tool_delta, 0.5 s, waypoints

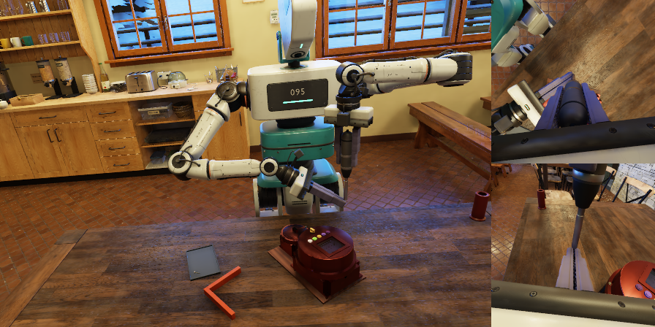R 255 568 922, 85 47 -25, -28 0 -96, 2. L 268 421 920, 0 100 0, 80 0 -60, 35. Base. Camera 718, -4 40 92, 100 10 0

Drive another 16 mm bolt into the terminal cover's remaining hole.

R501500500500500500499 L500500500500500494465 B500500500
